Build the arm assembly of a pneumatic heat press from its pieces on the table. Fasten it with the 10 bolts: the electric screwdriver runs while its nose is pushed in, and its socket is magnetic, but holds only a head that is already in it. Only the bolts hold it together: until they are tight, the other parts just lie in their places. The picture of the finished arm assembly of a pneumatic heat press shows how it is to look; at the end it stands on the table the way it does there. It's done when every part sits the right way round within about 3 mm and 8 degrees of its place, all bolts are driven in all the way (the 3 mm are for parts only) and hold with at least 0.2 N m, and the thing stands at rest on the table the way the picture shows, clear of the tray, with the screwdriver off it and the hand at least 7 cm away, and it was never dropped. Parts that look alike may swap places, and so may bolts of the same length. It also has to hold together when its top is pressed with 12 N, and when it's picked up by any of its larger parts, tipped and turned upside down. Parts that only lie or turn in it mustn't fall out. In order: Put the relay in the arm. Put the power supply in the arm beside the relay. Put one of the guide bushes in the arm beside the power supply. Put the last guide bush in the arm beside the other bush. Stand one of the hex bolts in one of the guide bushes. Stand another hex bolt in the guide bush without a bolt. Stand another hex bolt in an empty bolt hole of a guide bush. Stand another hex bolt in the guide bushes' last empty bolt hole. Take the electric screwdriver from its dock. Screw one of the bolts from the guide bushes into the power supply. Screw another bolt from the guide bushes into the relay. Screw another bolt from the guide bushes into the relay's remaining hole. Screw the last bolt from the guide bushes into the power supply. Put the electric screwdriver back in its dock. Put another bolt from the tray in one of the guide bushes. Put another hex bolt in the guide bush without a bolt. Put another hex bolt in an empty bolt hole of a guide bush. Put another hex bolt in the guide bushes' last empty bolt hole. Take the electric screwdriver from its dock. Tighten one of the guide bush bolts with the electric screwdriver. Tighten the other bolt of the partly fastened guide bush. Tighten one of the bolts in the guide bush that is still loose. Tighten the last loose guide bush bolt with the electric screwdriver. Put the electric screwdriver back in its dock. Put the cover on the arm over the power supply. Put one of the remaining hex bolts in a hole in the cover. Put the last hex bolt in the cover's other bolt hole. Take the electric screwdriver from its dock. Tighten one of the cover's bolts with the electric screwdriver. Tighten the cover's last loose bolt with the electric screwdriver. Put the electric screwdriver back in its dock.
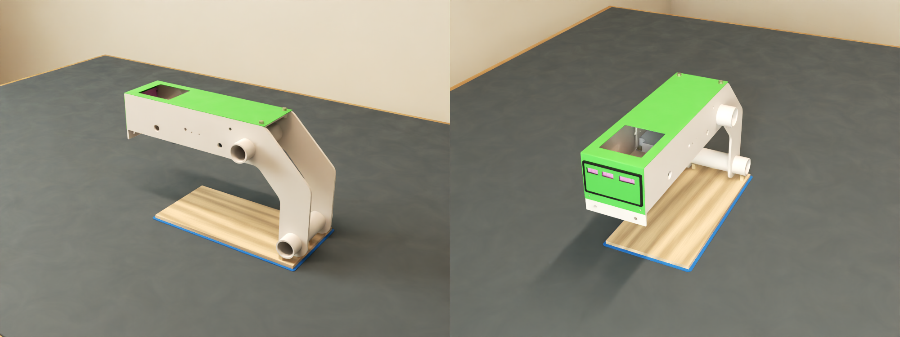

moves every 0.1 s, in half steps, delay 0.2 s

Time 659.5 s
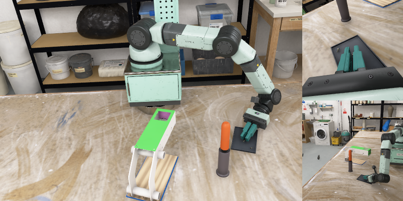C532 R581701480439541432426500567010e568612526

R500506500
R500500500
hold
hold
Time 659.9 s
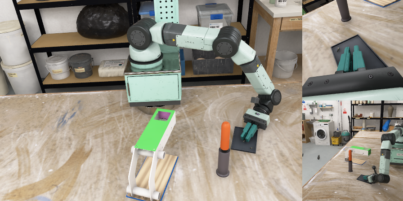C532 R581701480439541432426500567010e568612526

hold
hold
hold
R500500500500500500490
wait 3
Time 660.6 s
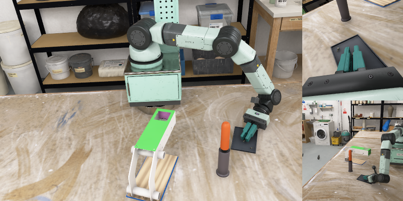C532 R581701480439541432426500567006e568612526

R500498500
R500490500
R500480500
R500476500
R500478500
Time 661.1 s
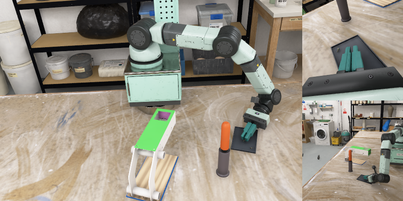C532 R581700480439541432426500567006e568610526

R500488500
R500496500
hold
hold
